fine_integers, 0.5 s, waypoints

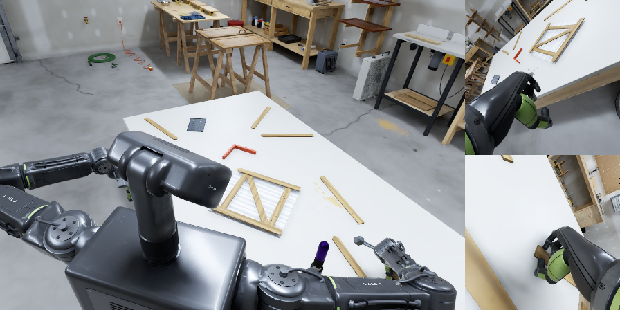R 474 -601 0, -13 -22 -97, 85 -52 0, 12, tips 17 28 106, 18 66 107, 7 45 62, -10 43 56, -22 42 51. L 401 290 171, 0 0 -100, -82 57 0, 24, tips 16 -20 107, 16 -74 107, 6 -43 74, -10 -40 66, -21 -39 59. Base. Camera -279 -202 942, 78 20 -59, 28 -96 4
47380,-60134,-39,26094,14658,-3395,1208,1687,2845,10625,1751,6595,10732,663,4510,6250,-994,4296,5598,-2177,4171,5113,40133,28989,17113,14516,-27835,-13,2414,1646,-1962,10654,1640,-7409,10727,623,-4343,7387,-971,-4012,6589,-2121,-3910,5926,0,0,0

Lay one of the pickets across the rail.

47354,-59972,-79,26171,14554,-3417,2182,1574,2040,10618,1643,7271,10730,663,4410,6550,-994,4196,5798,-2177,4071,5313,40129,28986,17116,14521,-27840,-15,2417,1639,-1942,10660,1589,-7416,10725,625,-4344,7397,-973,-4014,6597,-2138,-3910,5953,4,1,-1
